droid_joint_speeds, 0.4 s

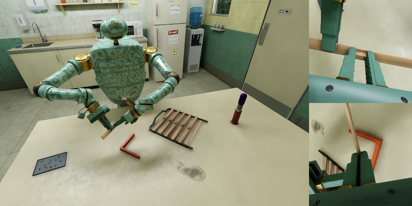R joints 85 46 -79 109 -132 64 69, 574 -110 157, 45 45 -77, -20 -79 -58, 3. L joints 85 17 -83 71 142 -67 112, 536 -71 147, -20 -79 -58, -87 42 -26, 18. Torso joints 256. Base. Camera 1198 -11 692, -81 19 -55, 25 97 -3

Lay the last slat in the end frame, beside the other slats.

[0.00, 0.00, 0.00, 0.00, -0.01, 0.00, 0.00, 0.96, 0.00, 0.00, 0.00, 0.00, 0.00, 0.00, 0.00, 0.89, 0.000, 0.000, 0.000, 0.000]
